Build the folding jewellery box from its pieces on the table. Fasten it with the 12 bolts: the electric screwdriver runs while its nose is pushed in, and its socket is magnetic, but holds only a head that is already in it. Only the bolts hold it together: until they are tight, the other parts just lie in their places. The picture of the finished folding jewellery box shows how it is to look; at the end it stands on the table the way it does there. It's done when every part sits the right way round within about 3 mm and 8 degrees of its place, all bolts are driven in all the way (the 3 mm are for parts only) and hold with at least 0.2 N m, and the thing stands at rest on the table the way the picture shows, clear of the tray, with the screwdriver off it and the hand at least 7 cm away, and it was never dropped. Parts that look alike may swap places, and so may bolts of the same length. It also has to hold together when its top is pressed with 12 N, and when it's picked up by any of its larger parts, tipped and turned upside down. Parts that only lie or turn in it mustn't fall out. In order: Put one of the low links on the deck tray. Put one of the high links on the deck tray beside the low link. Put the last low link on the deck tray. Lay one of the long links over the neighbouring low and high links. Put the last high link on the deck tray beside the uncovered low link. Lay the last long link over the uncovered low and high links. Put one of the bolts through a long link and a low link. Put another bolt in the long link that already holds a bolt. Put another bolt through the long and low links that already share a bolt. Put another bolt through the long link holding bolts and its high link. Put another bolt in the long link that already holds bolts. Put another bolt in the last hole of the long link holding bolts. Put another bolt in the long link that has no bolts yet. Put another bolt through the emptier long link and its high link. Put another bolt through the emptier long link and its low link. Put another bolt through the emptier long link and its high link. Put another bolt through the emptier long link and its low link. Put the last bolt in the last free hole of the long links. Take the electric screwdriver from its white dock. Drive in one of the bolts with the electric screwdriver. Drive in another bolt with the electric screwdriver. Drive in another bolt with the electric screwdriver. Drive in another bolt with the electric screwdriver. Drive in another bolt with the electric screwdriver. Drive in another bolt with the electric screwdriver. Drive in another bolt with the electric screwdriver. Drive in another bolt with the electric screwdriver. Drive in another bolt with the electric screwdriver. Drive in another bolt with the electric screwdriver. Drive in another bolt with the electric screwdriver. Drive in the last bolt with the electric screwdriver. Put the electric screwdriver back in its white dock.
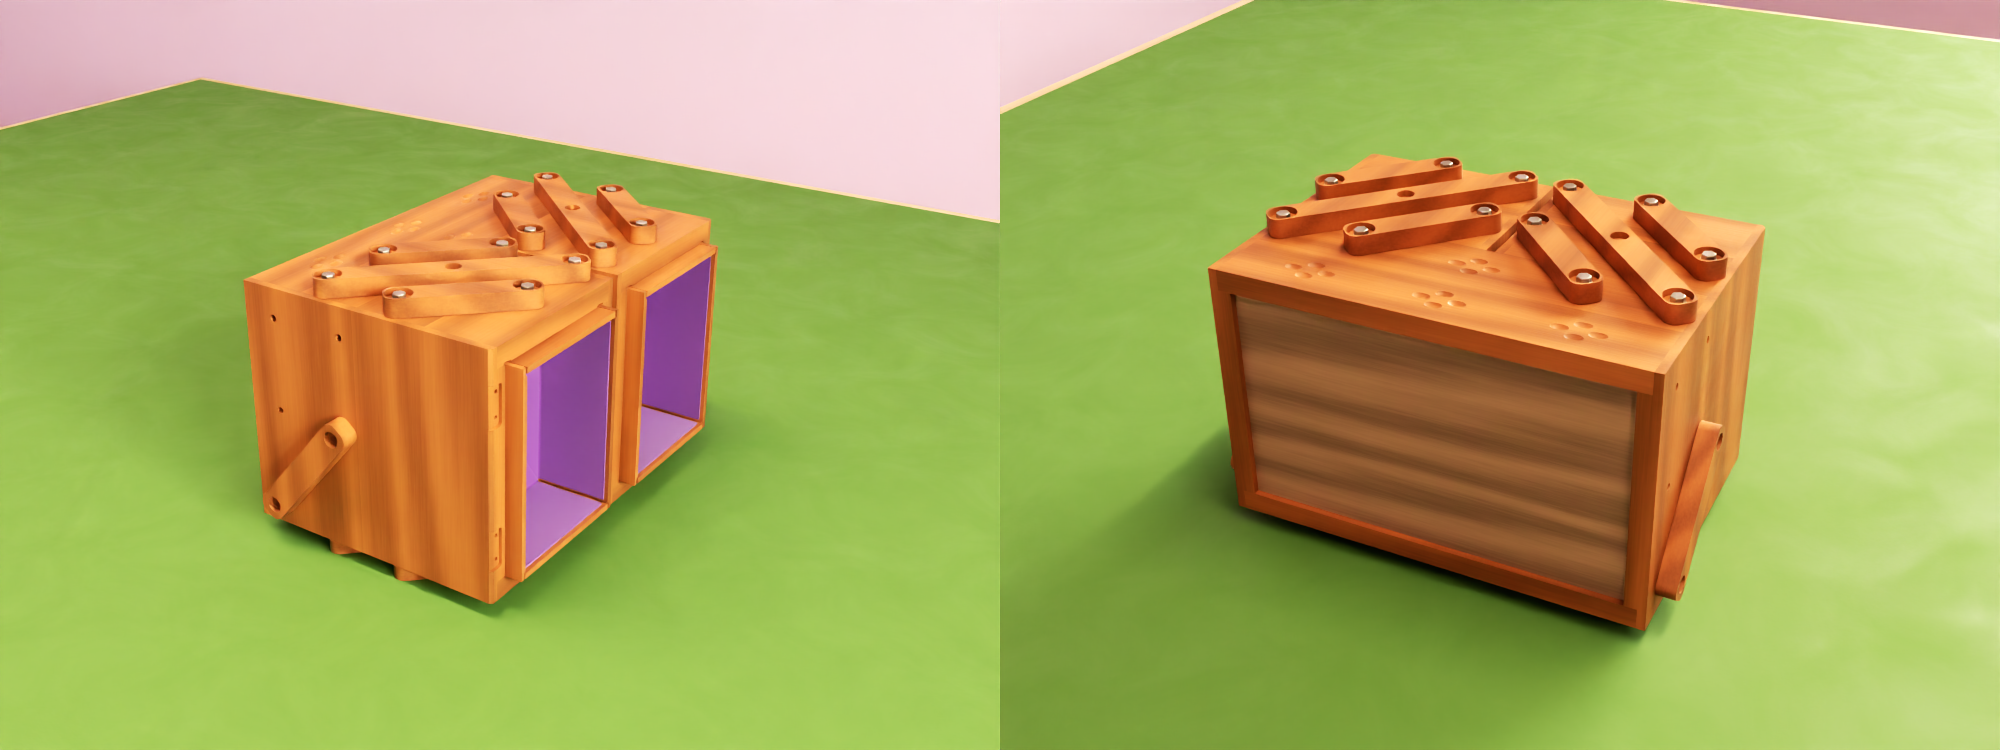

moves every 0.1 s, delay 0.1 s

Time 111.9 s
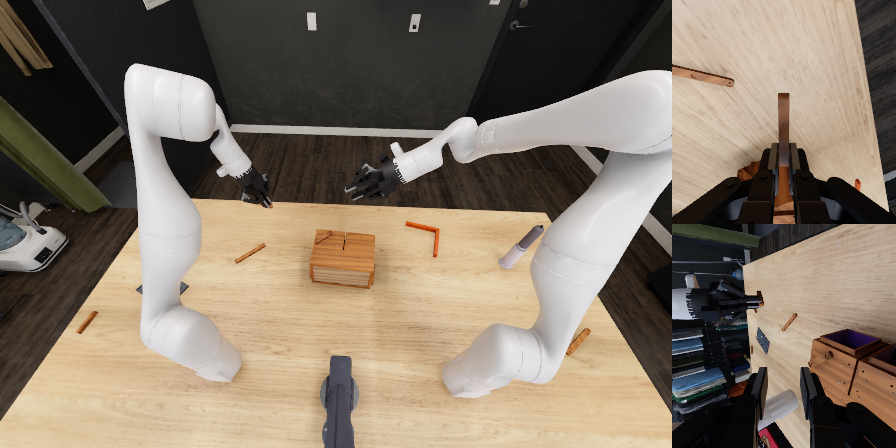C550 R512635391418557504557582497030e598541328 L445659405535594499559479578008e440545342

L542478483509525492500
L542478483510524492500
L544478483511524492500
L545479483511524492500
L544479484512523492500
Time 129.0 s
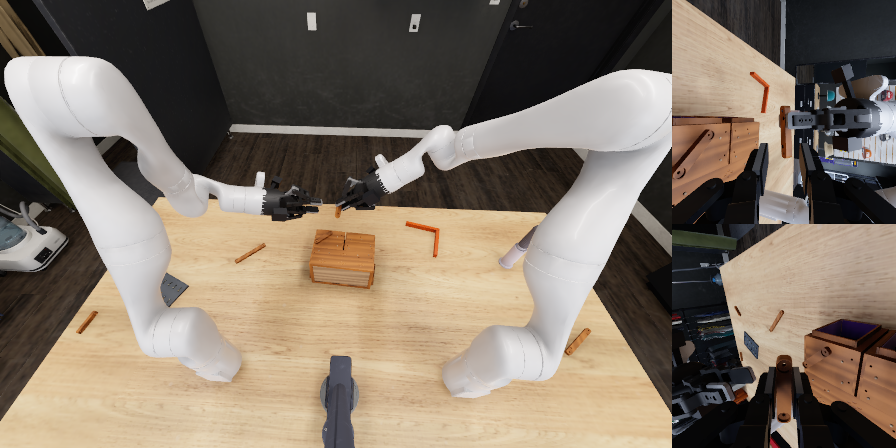C550 R504644386427569504567572483013e589540327 L480640382590536522537407501030e416539333

R499506493494506489500 L449518507492498511500
R498506492495506490500 L449519508490498513500
R499506493495506490500 L449519508490497514500
R499507494494507490500 L449519508491496515500
R499506494495507491500 L451518509491496515500
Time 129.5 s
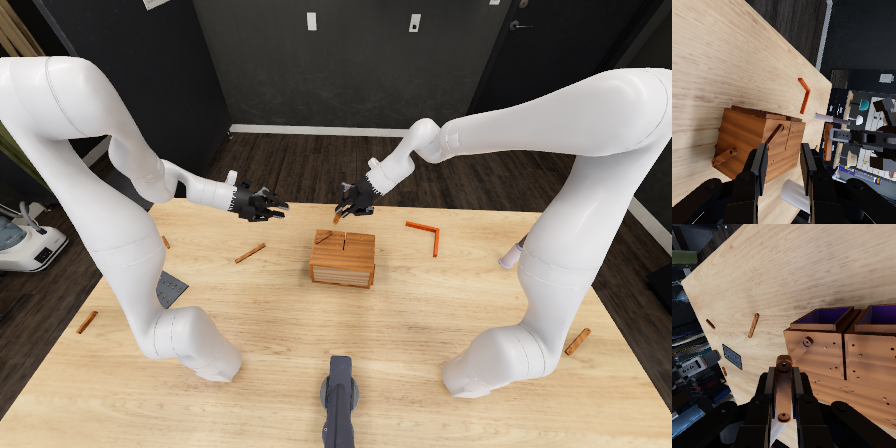C550 R503648383441581503576556467013e580538322 L454650385579558519556419518030e413538331

R499507494496507491500 L450517509491496515500
R499506493496507491500 L449518509491496515500
R498505492495507490500 L448518509491495515500
R499505492496507490500 L449518510491494515500
R499505492496507490500 L450518510492494515500
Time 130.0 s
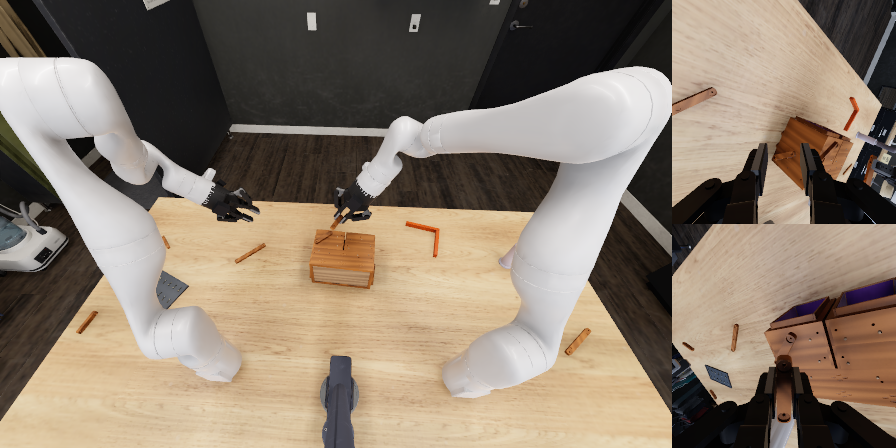C550 R503651379456590503579540453013e572537318 L427658390560579515572440535030e413539334

R499506494496507490500 L451521510492495516500
R498506494496508490500 L450521511493494516500
R498507493497508490500 L450519510493494515500
R498507493497508489500 L449518509494494515500
R498508493497509489500 L450519508494494516500
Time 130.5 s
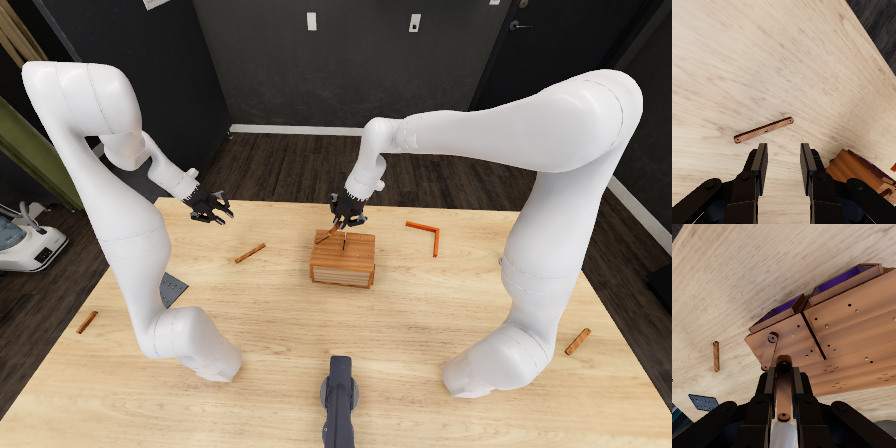C550 R502654375473596502576523439013e563538317 L401669395535593509580465549030e413544343

R498508492497510488500 L450519509494493516500
R498508491498510487500 L449520510495493516500e508516526
R498511490498510487500 L449520509496494515500
R497513490499511487500 L451520508496494514500
R497517490499509489500 L455518508497495512500
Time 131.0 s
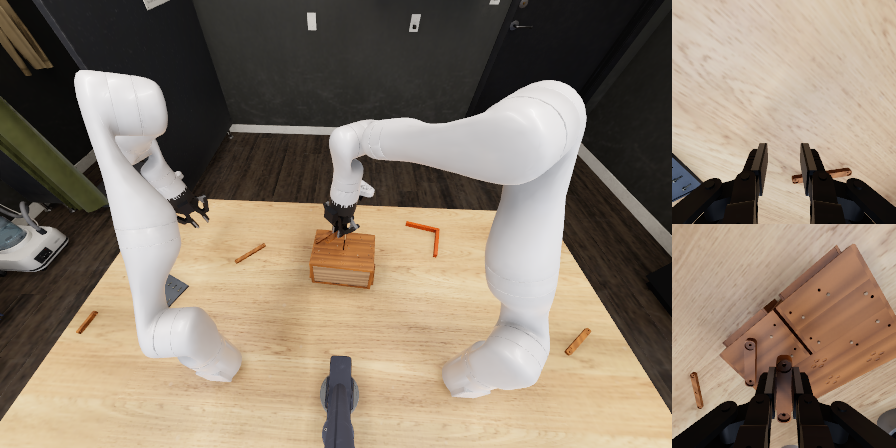C550 R502659371495600501566504425013e550542316 L374679399509600503579491561030e414553356

R498517492499505493500 L460516507498497508500
R500515496 L465512505499498505500
R500511498 L474508503
R499506500 L486505502
L494502501
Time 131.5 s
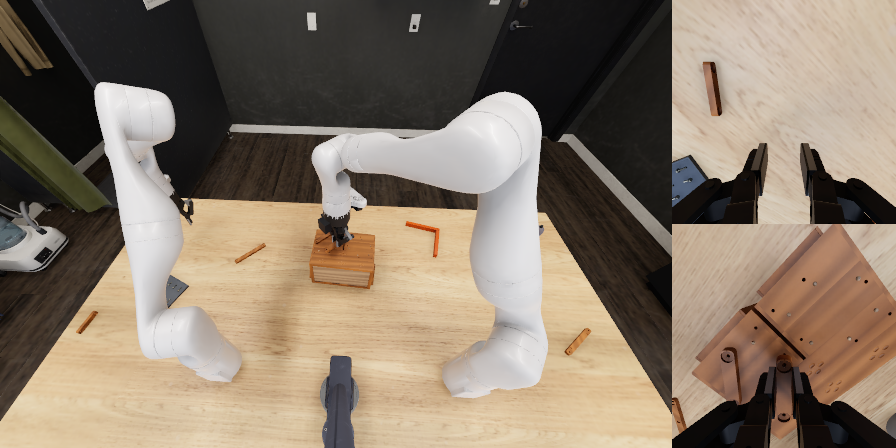C550 R501666369502600500563499422013e544545317 L358685402501600501577499564030e409559363

R500501500
hold
hold
hold
hold
L500500500
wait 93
L500500500500500500495
R500501500 L497502499
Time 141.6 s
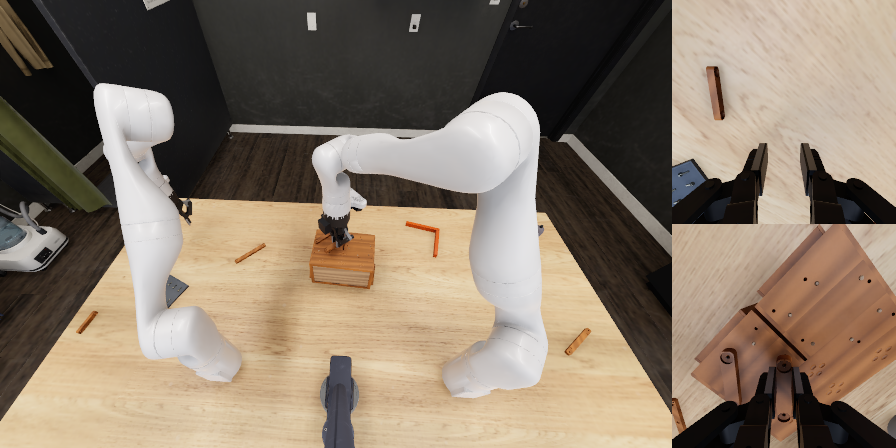C550 R501666369501600500563499422013e544545317 L358685402501600501577499564030e409560363

R501503499 L492505497
R501505499 L485509493
R500506499 L478512489
R499505500 L470516484
R499504500 L465518481e474511504
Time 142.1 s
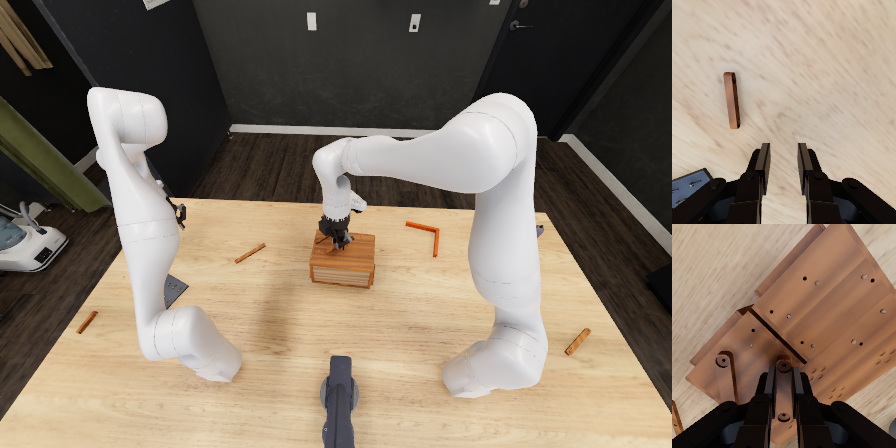C550 R501669368502600500563499422013e544546318 L349690397501600501577499564025e401562364

R500503500 L468519483
R501502500 L475519488
R501502500 L486517494
L494515497500500501500
R500502500 L499511500
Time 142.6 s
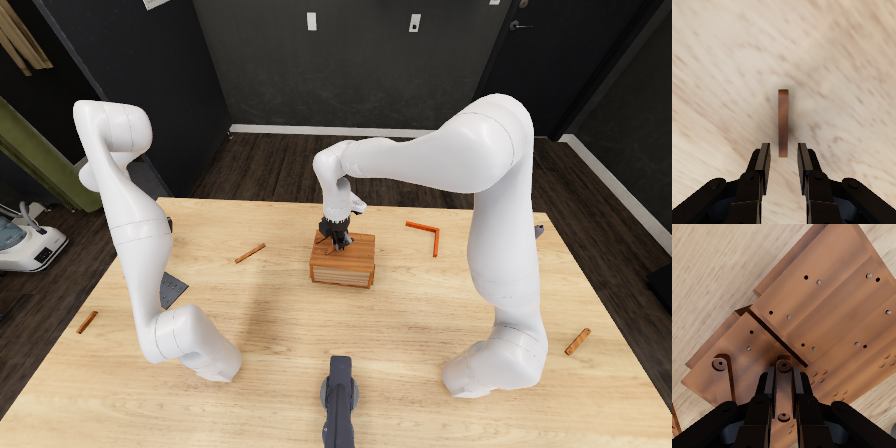C550 R501670368501600500563499422013e543546318 L338699392501600501577499564025e391568366

L500508499
hold
hold
hold
L500500501500500500475
hold
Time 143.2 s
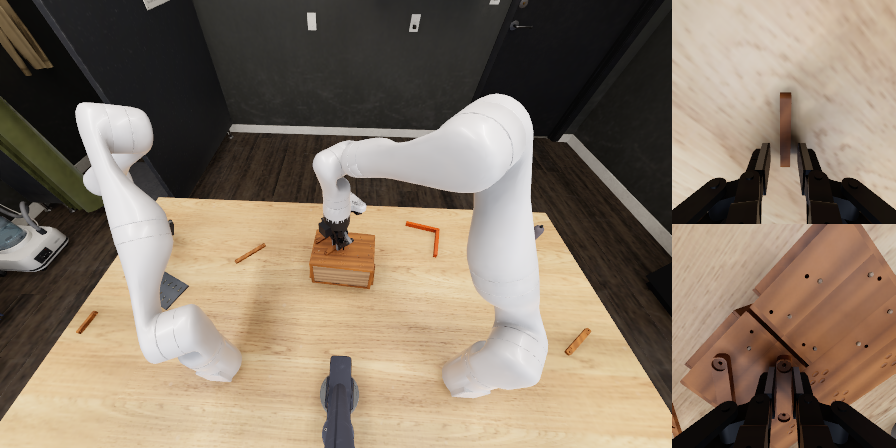C550 R501670368501600500563499422013e543546318 L338701392500600501577499564025e391569367

hold
hold
hold
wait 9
R501501500500500500514
R501501500500500500506
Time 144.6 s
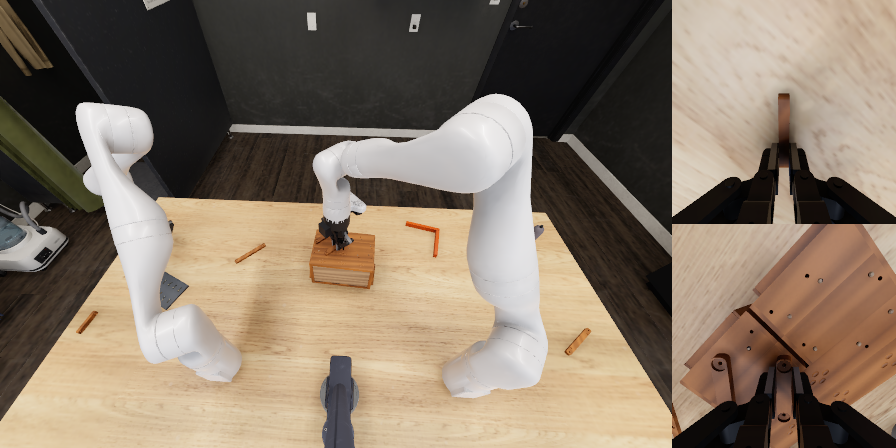C550 R501670368501600500563500422013e543546318 L338701392500600501577499564008e391569367

hold
hold
hold
hold
hold
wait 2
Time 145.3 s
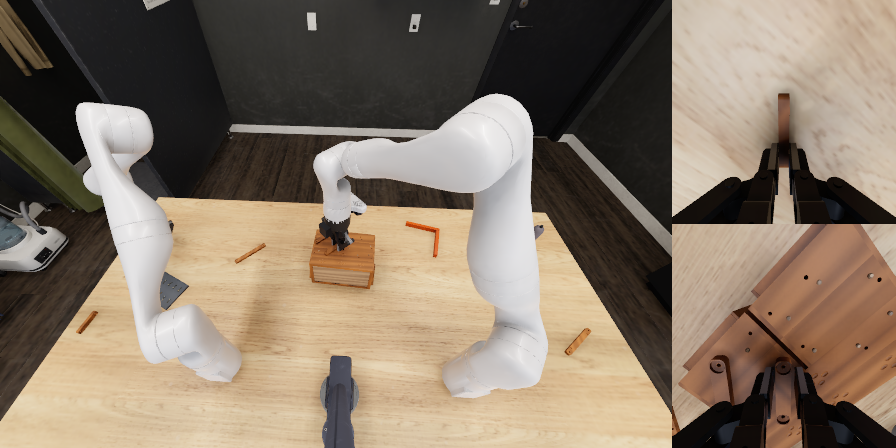C550 R501670368501600500563499422019e543546318 L338701392500600501577499564008e391569367

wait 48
R500497500 L500495499
R500494500 L500488499
R500489501 L509478500
R501484501500500500511 L523472500500501498500
R503478505500497501500 L537471499500503496500
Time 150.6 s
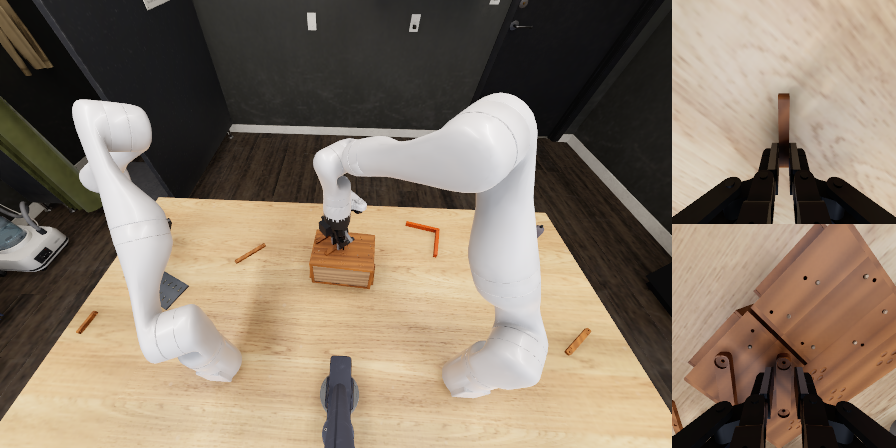C550 R502667368501600500563500422019e545545317 L340695391501600501577499564008e395564364

R506474509500494503500 L544472499499504494500
R507475510500490505500 L550477498499506492500
R505479508501488506500 L552479498500507489500
R504482508501488506500 L553480497500508487500e509486486
R505484508501489506500 L553480497500508487500
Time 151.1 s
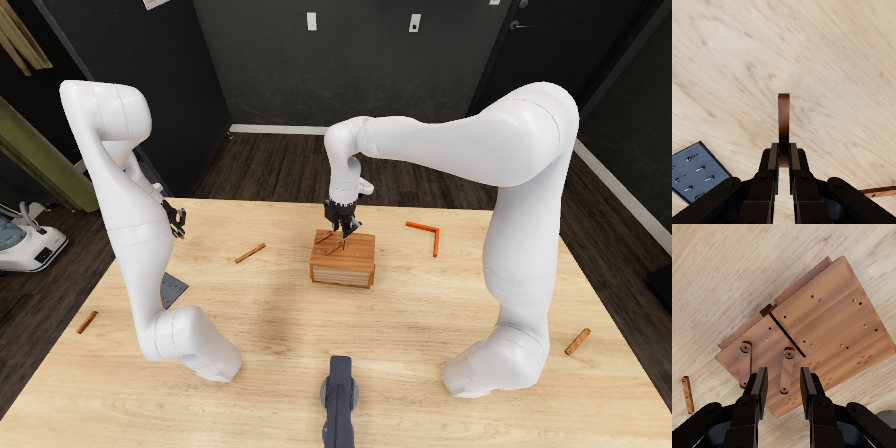C550 R504655372494600501574506433030e555540316 L365682390515599500582488556008e404553354

R505484509501489506500 L555480498501508487500
R504486508501489506500 L555479498501508486500
R504485510502490506500 L555479498502508486500
R504485509502490506500 L554480499502508486500
R504485509502490505500 L553481499503508486500
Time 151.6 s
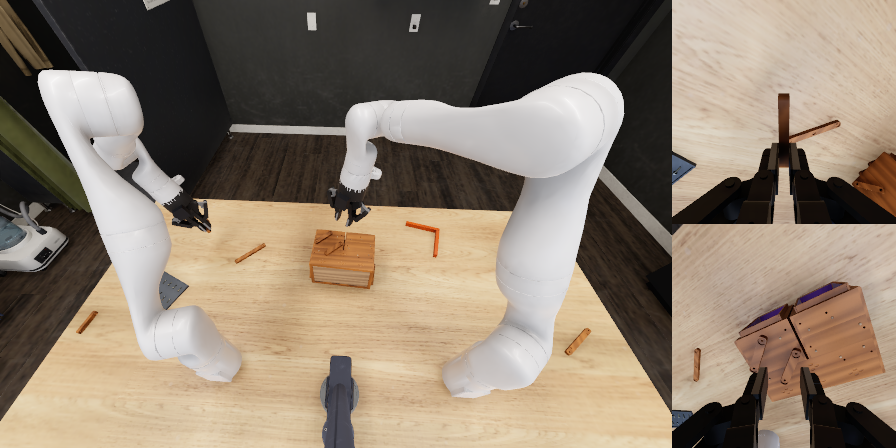C550 R506647377483598501585516449030e563538315 L394671389537593499584467543008e408547346

R504485509502490505500 L554484499503507486500
R504486508502490506500 L554484498503507487500
R505485508503491506500 L555484496503507486500e506496494
R504485507503490505500 L554481497504507486500
R503485508503490505500 L554480497504506486500
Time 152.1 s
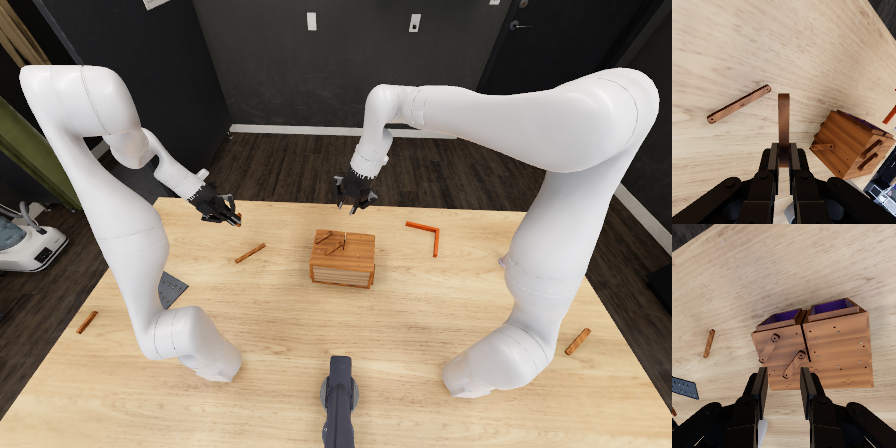C550 R508639381473596502590526466030e569537315 L422662387558582497579446529008e410544342

R505487509503490506500 L555480498505506487500
R504486508503490506500 L554481498505506487500
R505485509504490506500 L553480498506506486500
R505484510504489506500 L552480498506505486500
R505483514504491505500 L553479499506505486500
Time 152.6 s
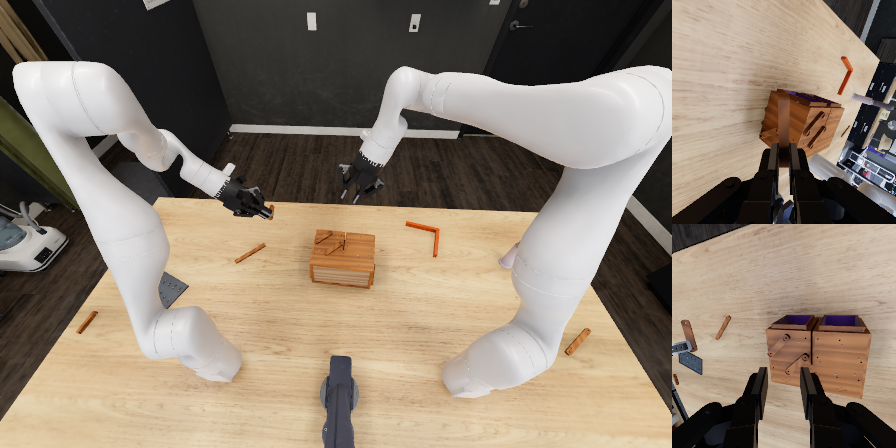C550 R510631386463593502592537486030e575536316 L451651386575566496566426515008e413542339

R504482517503494504500 L554479499506505486500
R501493513501497503500 L553480498506504487500
R497506506 L551480497506503487500
R495512501500499500500 L551480496505503489500
R495508500 L552482496504502492500e515498497
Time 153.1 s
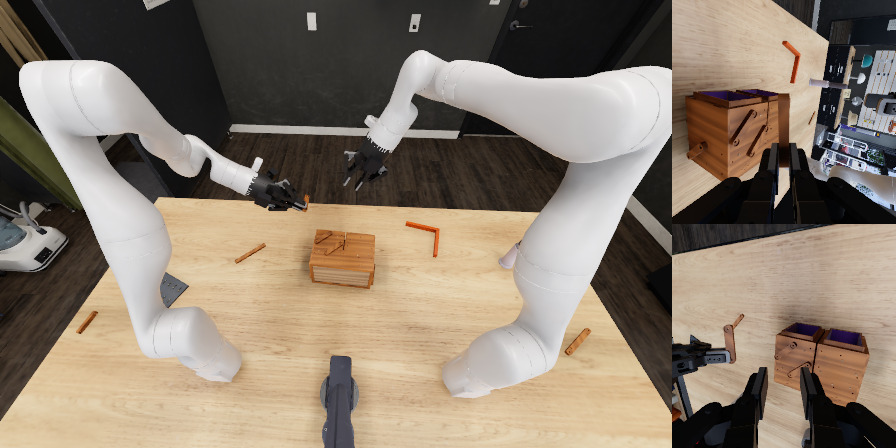C550 R511628392458591502590542495030e576537320 L479640385588548495548412501008e416541339

L549486496503501494500
L542492497
L530498498
L520502499
L510503501
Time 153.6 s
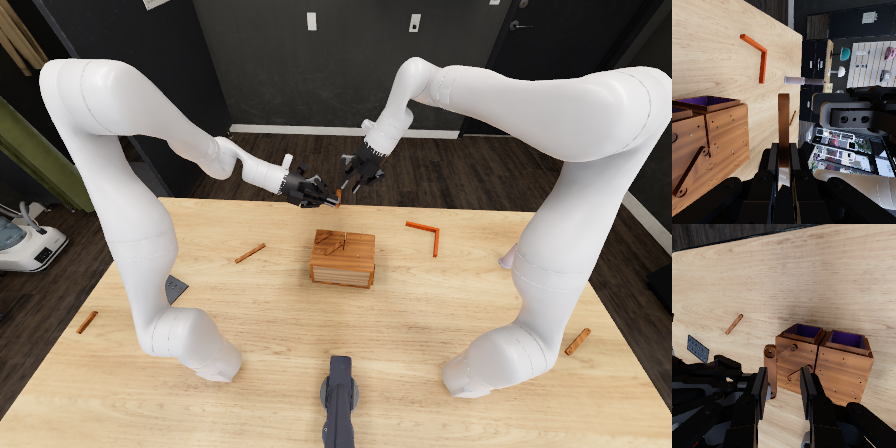C550 R510629392458591502591542496030e575538320 L501635383591542494542409498008e423541338

hold
hold
hold
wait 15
R499501500500500500496
R497506499
